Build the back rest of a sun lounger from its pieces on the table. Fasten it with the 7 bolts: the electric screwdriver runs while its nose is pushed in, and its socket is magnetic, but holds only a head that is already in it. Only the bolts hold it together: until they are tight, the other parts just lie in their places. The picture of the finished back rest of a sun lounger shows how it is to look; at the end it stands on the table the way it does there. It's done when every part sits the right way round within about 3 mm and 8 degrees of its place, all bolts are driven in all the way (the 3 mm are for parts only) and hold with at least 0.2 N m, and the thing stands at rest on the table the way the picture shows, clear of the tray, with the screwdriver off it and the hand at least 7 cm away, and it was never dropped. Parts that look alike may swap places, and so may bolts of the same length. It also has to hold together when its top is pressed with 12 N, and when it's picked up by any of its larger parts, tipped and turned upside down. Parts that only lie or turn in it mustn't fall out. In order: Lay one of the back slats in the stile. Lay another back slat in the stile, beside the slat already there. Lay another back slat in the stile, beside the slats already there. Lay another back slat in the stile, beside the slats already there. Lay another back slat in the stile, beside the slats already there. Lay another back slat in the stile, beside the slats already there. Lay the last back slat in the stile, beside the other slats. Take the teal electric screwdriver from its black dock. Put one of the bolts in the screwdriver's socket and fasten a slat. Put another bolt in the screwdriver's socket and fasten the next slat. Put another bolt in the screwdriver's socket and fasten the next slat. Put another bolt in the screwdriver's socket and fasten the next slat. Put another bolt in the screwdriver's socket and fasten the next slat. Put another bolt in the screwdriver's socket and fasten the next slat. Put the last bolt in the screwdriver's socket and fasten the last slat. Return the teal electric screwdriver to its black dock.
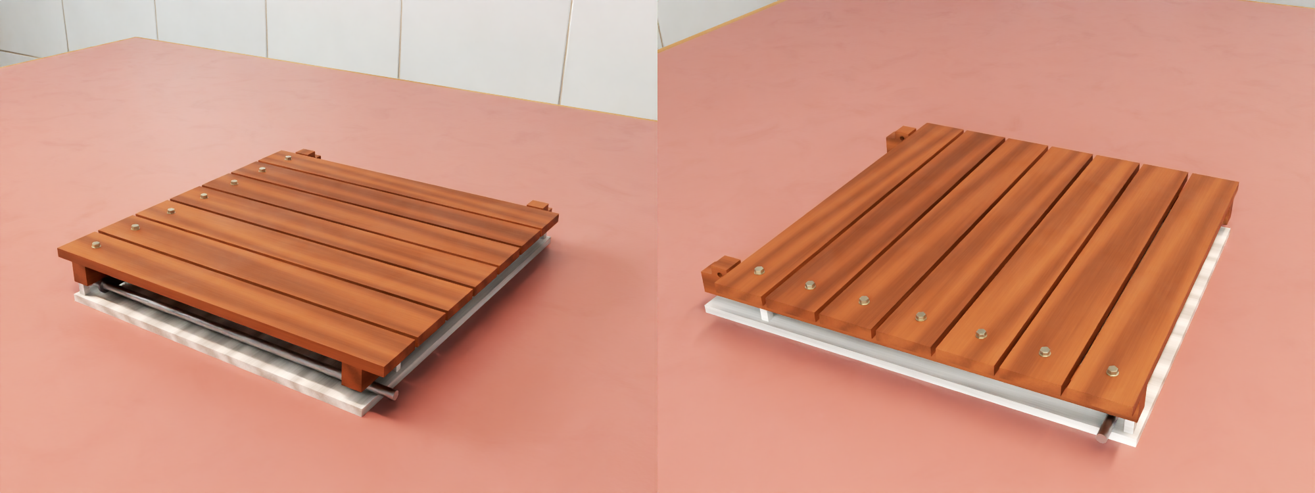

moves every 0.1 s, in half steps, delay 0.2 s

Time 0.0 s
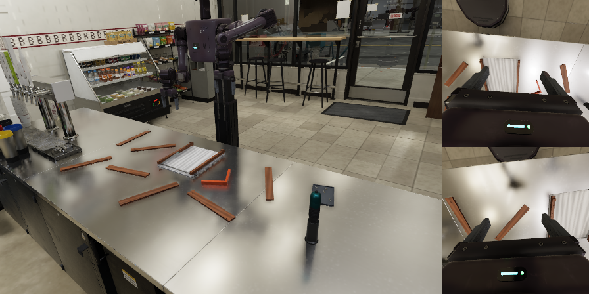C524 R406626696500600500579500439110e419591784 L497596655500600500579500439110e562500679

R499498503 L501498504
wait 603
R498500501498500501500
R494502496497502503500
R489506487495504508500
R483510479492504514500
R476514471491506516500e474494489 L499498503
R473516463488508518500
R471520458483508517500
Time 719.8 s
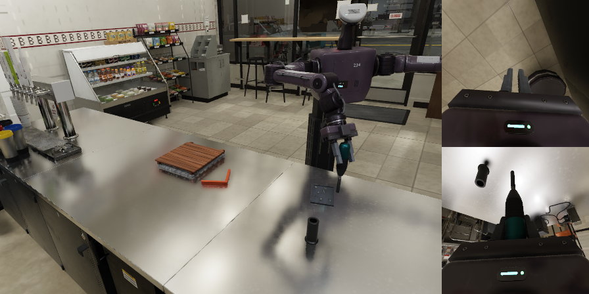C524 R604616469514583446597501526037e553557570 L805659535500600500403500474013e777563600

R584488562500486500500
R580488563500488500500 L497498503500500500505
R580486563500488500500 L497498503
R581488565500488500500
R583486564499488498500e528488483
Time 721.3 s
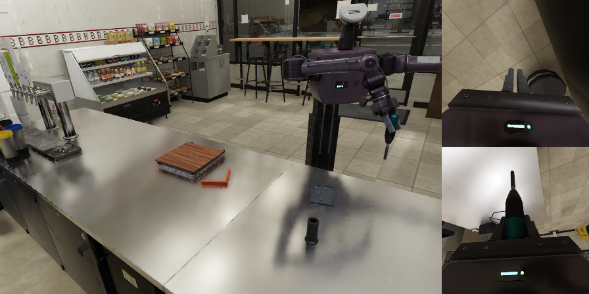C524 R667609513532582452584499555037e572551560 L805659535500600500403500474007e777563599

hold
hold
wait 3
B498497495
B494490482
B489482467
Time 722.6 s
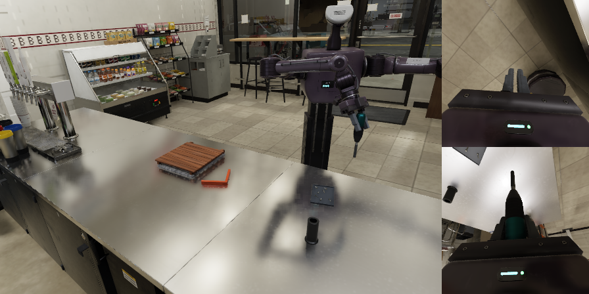C524 R625609523522582448593499538037e540551587 L764659518500600500400500493007e750563587

B477467436
B480471446
B485477457
R503498501 B490485471
B496493486
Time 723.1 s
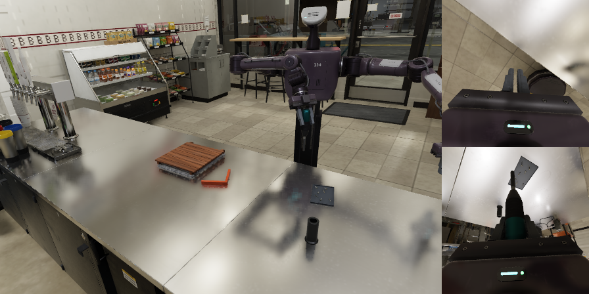C524 R580609545510582444599499517037e513551625 L715659509500600500401500516007e716563578

B499494491
B501488482
B500478466
B499469452
B498461441
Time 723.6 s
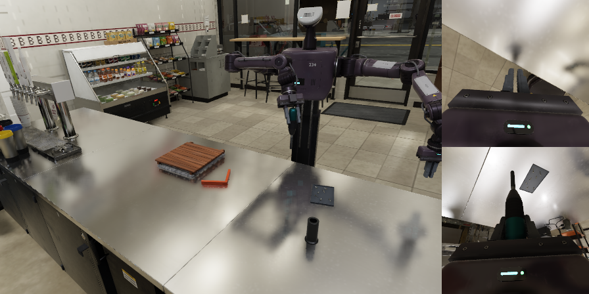C524 R567609550504583444600501508037e504551638 L698661504499600501403499523007e702563575

B498456435
B498455432
B498457434
B498461439
B498466448
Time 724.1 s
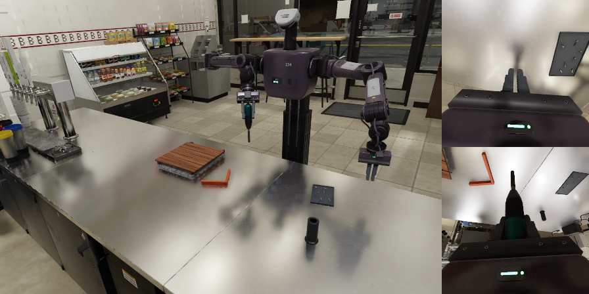C524 R515609581491582444599499484037e477551679 L631659503500600500412500547007e655563569

B499474460
B499483474
hold
hold
hold
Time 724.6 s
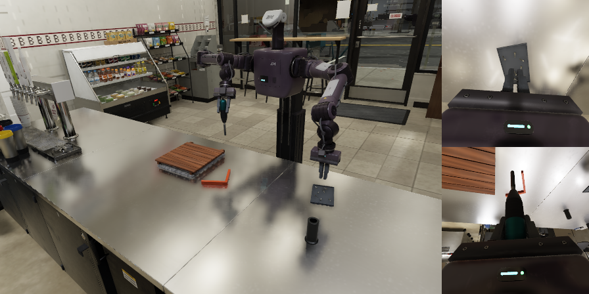C524 R492609602484582445596499471037e468551704 L596658510501600500418501558007e629563572

hold
hold
hold
hold
hold
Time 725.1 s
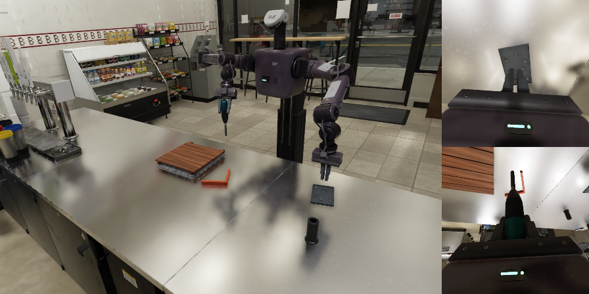C524 R493609601484582445596500471037e468551703 L598659509500600500418500558007e630563571

hold
hold
hold
hold
hold
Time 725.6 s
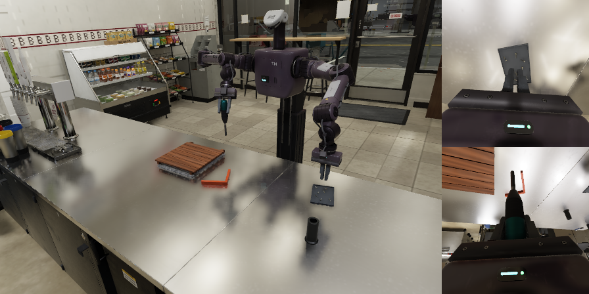C524 R493609600484582446596500471037e468551703 L598659509500600500418500558007e630563572

R501498504 L501498504
R501508504 L501508504
R501524504e501530497 L501526504e490532497
R500540504e501548497 L499540503e491550499
R500544504e503552497 L501544504e491552499
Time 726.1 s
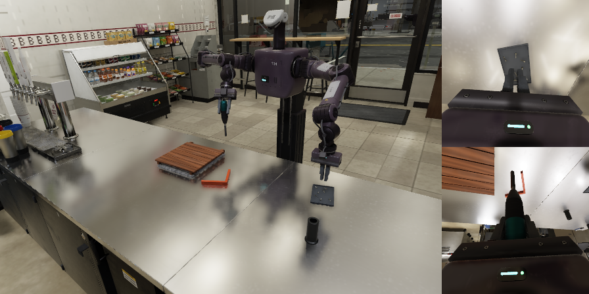C524 R493612601484582445596500471037e468554703 L598662509500600500418500558007e630566571

R499536503 L499536503e491544499
R501526504 L500526504
R502510506 L500510504
hold
R500498504 L502498506
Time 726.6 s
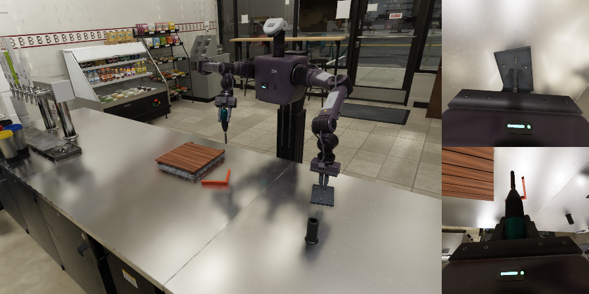C524 R493621600484582445596500471037e468563703 L598672509500600500418500558007e629575571

hold
hold
hold
hold
hold
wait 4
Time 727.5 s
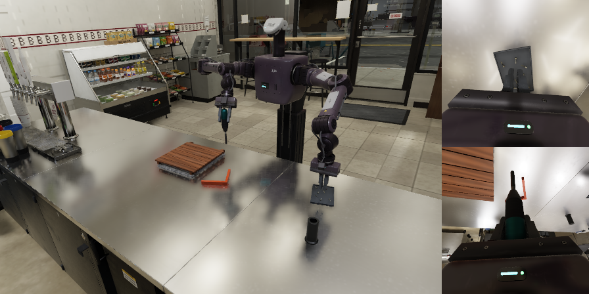C524 R493621601484582445596500471037e468563703 L598672509500600500418500558007e629575571

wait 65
R501498504
R501502502
R499504503
R499506503
R501506502
R501504502
hold
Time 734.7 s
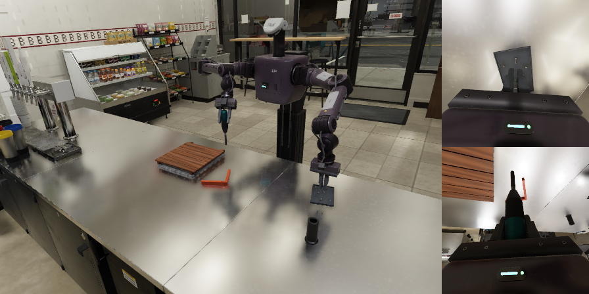C524 R493623600484582446596500471037e468564703 L598672509500600500418500558007e629575571

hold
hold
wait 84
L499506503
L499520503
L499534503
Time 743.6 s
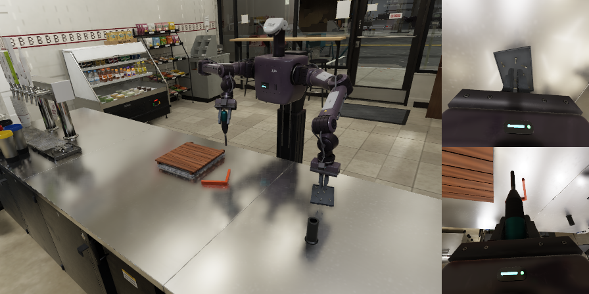C524 R493624600484582445596500471037e468564703 L598672509500600500418500558007e629575571

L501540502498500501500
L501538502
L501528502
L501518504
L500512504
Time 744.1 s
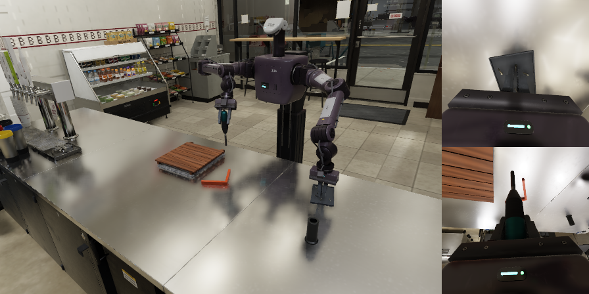C524 R493624600484582446596500471037e468564703 L598683508500600500418500558007e626580571

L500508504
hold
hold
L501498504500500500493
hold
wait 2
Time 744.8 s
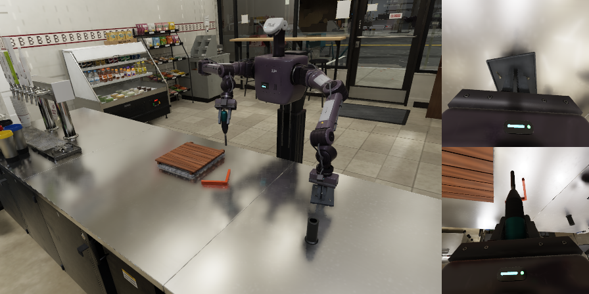C524 R493624600484582445596500471037e468564703 L598685509500600500418500558007e625581571

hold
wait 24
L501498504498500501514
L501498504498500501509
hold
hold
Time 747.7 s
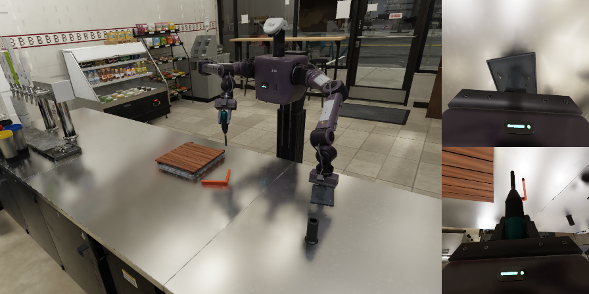C524 R493624600484582445596500471037e468564703 L598685509500600499418500558000e625581571

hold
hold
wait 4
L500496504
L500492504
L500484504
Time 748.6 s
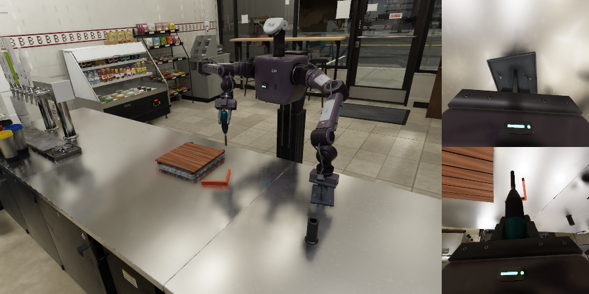C524 R493624600484582445596500471037e468564703 L598685509500600499418500558008e625581571

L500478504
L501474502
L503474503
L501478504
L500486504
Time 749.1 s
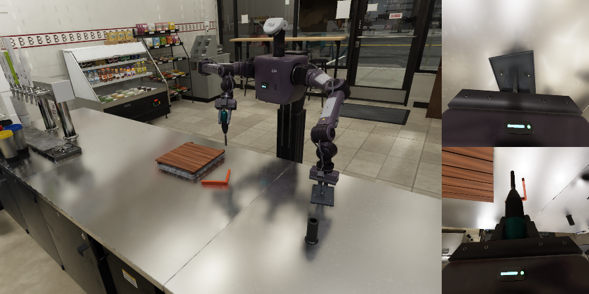C524 R493624600484582445596500471037e468564703 L598679509500600499418500558008e627579571

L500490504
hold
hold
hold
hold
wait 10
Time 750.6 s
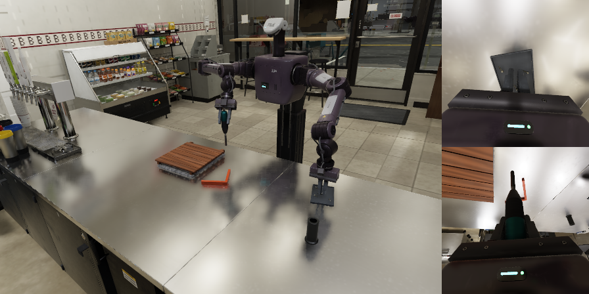C524 R493624600484582445596500471037e468564703 L598678509500600499418500558008e628578571

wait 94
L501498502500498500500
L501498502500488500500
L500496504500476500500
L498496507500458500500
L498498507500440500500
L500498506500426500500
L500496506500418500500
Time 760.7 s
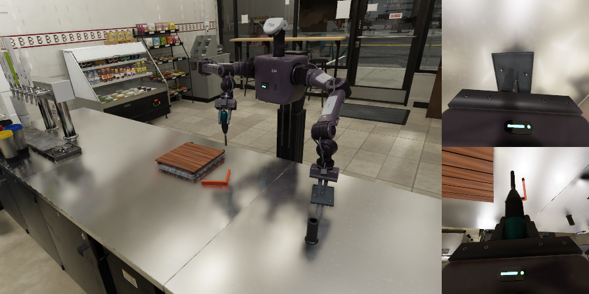C524 R493624600484582445596500471037e468564703 L597678509500600500404500529008e628579571

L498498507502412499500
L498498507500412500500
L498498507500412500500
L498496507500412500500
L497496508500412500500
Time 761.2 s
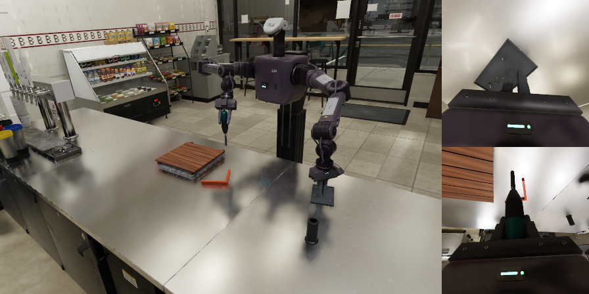C524 R493624600484582446596500471037e468564703 L597678510500600500410500456008e629582572

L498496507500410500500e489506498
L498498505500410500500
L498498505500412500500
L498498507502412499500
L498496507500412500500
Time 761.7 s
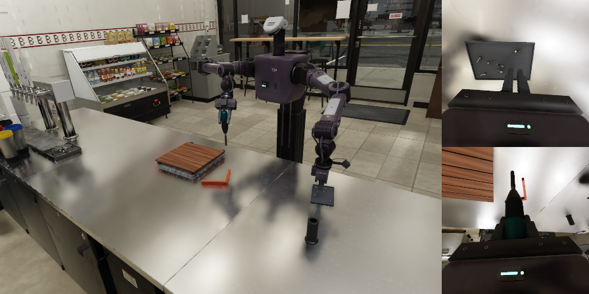C524 R493624600484582445596499471037e468564703 L596678510500600500475500403008e630584572

L498498507500412500500
L501498508500410500500
L498498507500412500500
L498496505500412500500e493504498
L498498507500412500500
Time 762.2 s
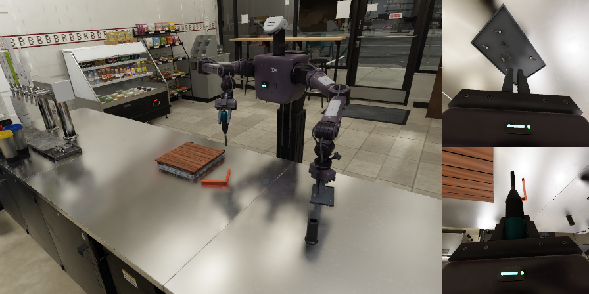C524 R493624600484582445596500471037e468564703 L596678511500600500563500423008e630587573

L498496505500410500500
L498496507500410500500
L498498507500412500500
L498498507500412500500
L498498507500416500500
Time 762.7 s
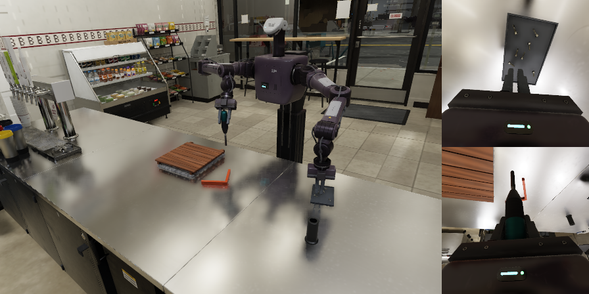C524 R493624600484582445596500471037e468564703 L595678512500600500599500489008e631589573

L498498507500428500500
L498498507500442500500
L498496505500458500500
L500496504500474500500
L501498504500488500500
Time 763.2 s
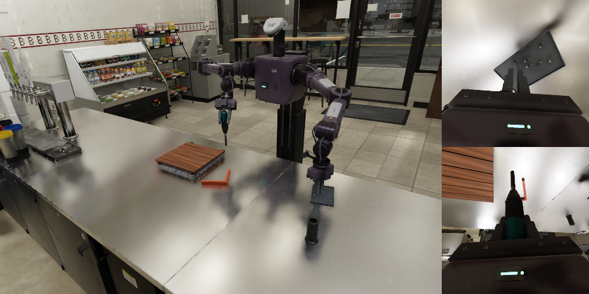C524 R493624600484582446596500471037e468564703 L595678512500600500584500554008e631591573

hold
hold
L500496504
hold
hold
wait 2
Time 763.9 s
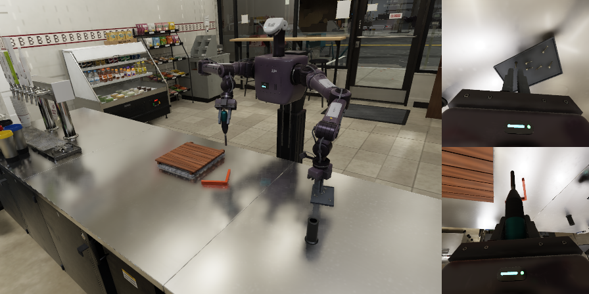C524 R493624600484582445596500471037e468564703 L595678512500600500579500561008e631591573

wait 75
L501500504
L501512504
L502524506
L500524504
L500518504
L500512504
L501508504
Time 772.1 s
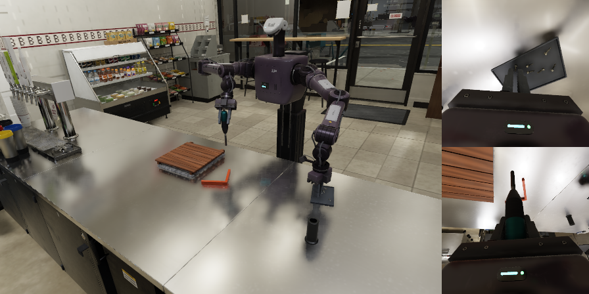C524 R493624600484582446596500471037e468564703 L595684512500600500579500561008e629593574

hold
hold
L501500504500498500500
L501500504499498498492
hold
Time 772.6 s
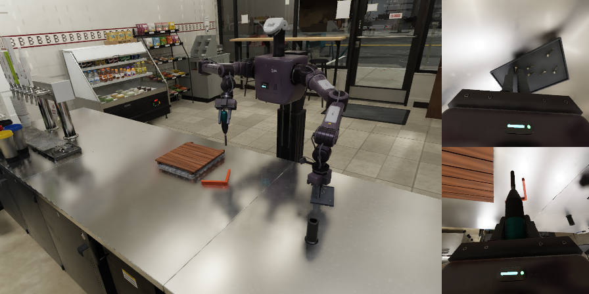C524 R493624600484582445596500471037e468564703 L595685512500600500579500561008e629594574

L501500504500500500500
hold
hold
hold
hold
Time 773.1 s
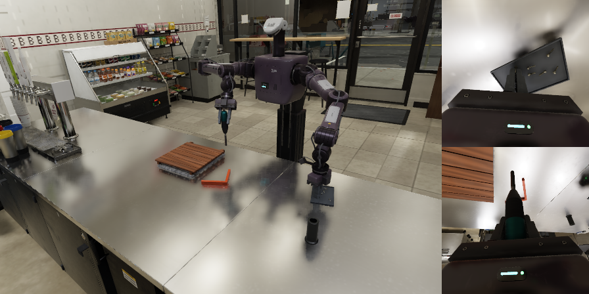C524 R493624600484582445596500471037e468564703 L594685512500600500579500561002e629594574

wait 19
L502498506
L502492506
L502482506500502500500
L497470508501506502500
L490468513500516504500e507482497
L481470522501530508500
L469474531502546512500
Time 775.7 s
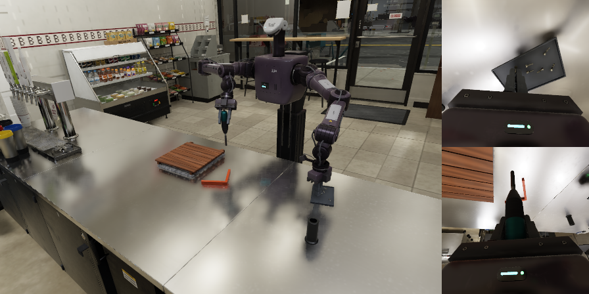C524 R493624600484582445596500471037e468564703 L594680513499600500583501556002e632591574

L459484539500562517500
L455492545497570520500
L452492547496574523500
L450492547494576524500
L450492547490576523500
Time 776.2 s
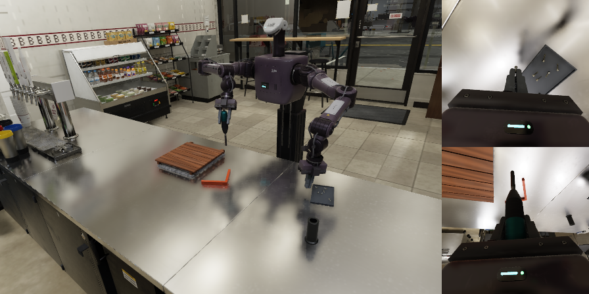C524 R493624600484582445596500471037e468564703 L582677523484599504599516501002e639589575

L450494549486576525500
L452494548484576525500
L452492548482574526500
L452494548479572528500
L452494547477572528500
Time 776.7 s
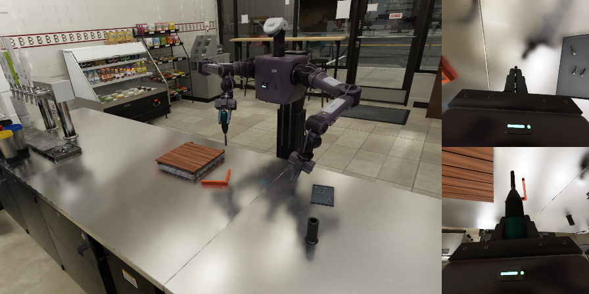C524 R493624600484582445596500471037e468564703 L569675536466594510567531433002e645588577

L452492547475570529500e505494502
L452490547471568531500
L452490547467568532500
L450492549465566531500
L452490548463564532500
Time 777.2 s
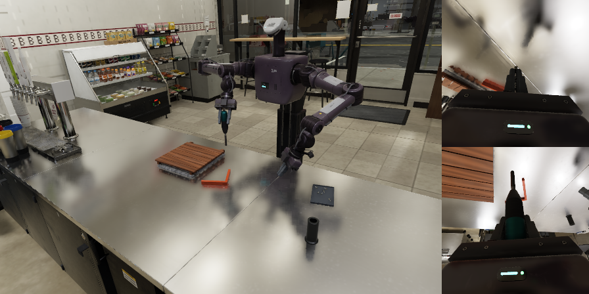C524 R493624600484582445596500471037e468564703 L553674550448584516493515401002e648587579

L452490548461562532500
L452490547459560533500
L452492547455560534500
L452492547454558535500
L454492548452554536500
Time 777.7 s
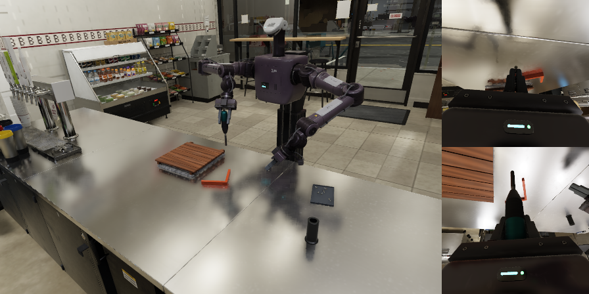C524 R493624600484582446596500471037e468564703 L541672562435573520445473421002e649588579

L452490548450552537500
L452488547448550537500
L452490547445548536500
L453492546444544537500e478512493
L453490546444542537500
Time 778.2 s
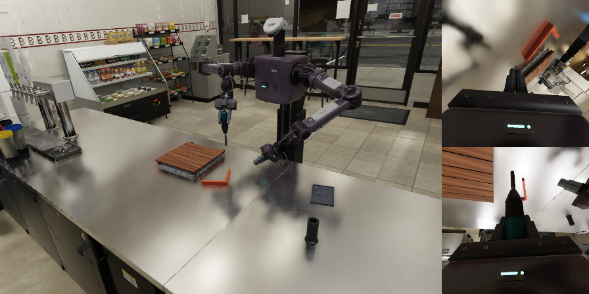C524 R493624600484582445596500471037e468564703 L528670574423559524437426479002e646592579

L453488546442540538500
L454490548440538538500
L454490548438536539500
L456490547436532540500
L455490545436528540500
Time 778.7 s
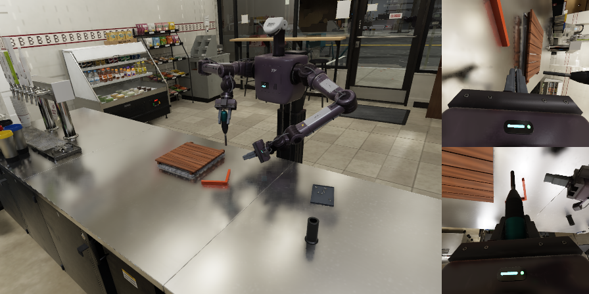C524 R493624600484582446596500471037e468564703 L515667587414543527472415545002e640597578

L453490546434526540500
L453490546434524540500e455528496
L455490545432522541500
L457490544433518539500
L462490540443512535500
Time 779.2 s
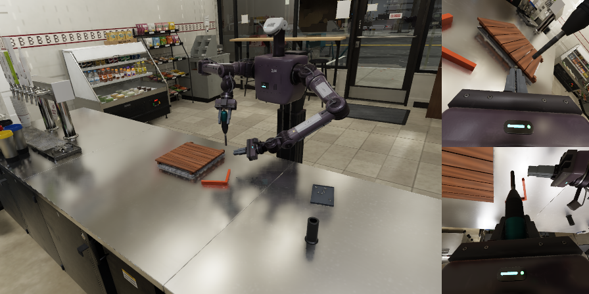C524 R493624600484582446596500471037e468565703 L502665599407524528516457589002e630604577

L469492531453508529500
L481496522467506519500
L491496514481504512500
L497496508
L499498503498500501500
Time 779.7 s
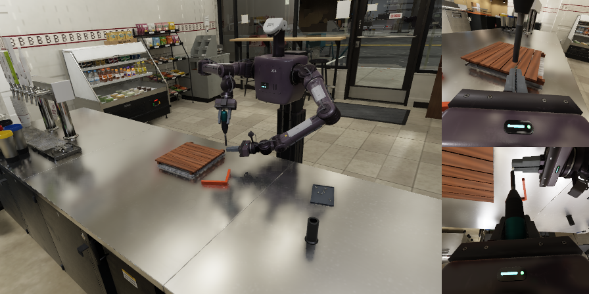C524 R493624600484582445596500471037e468564702 L494664606405513528529499596002e622610579

hold
hold
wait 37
R501498504
R502502510
R503506514
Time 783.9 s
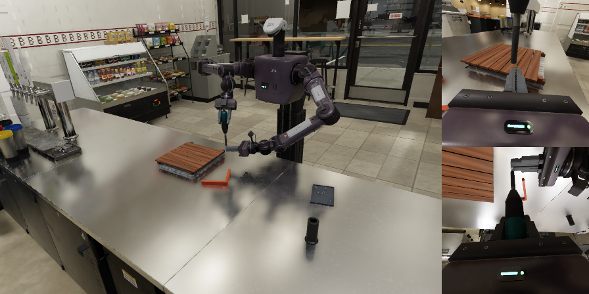C524 R493624600484582445596500471037e468565703 L494664606405512528529500596002e622610579

R502508510 L501498504
R500508506
R500504506
R500502506
hold
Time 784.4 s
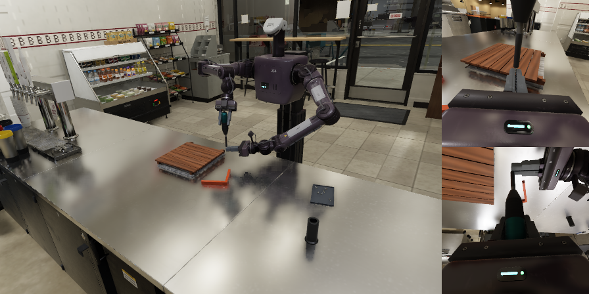C524 R493626602484582445596499471037e467566704 L494664607405513528529500596002e622610579

R498500505
R496500501
R497500499
R501498497
R506498498
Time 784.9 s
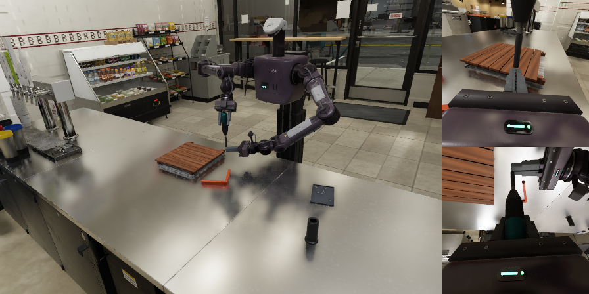C524 R493627602485583446596498471037e467566704 L494664607405513528528500596002e622610579

R508498503
R505498507
R501500508
R499500509
R500500504
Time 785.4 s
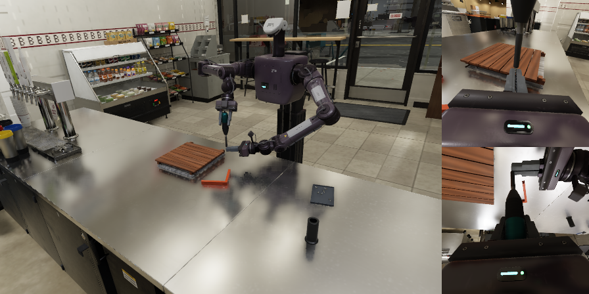C524 R493626602484582445596500471037e467566704 L495664607405513528529500596002e622610579

R500500500
hold
hold
hold
hold
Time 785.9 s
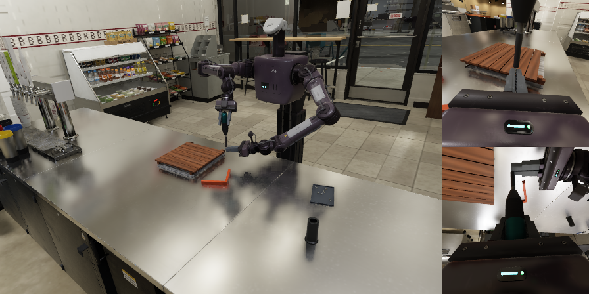C524 R493626602484582445596499471037e467566704 L494664607405513528529500596002e622610579

hold
R501500502
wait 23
R501502502
R501504502
R501508504
R503510503
R503510501
R503508501
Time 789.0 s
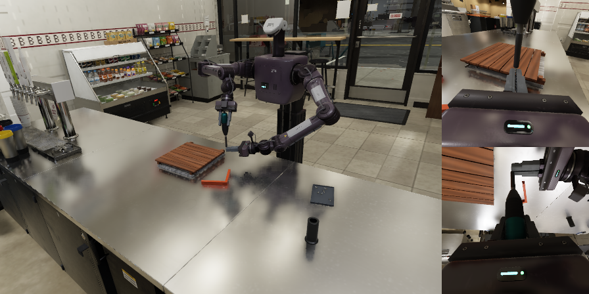C524 R493628602484582445596500471037e467567703 L494665607405514528529500596001e622610579

hold
R501506504
R501504504
R501500502
R501498502
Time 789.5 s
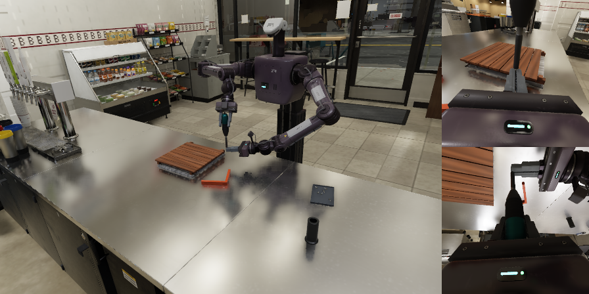C524 R494628602484582445596500471037e467567703 L494664607405513528529500596002e622610579

R501498502
hold
hold
hold
hold
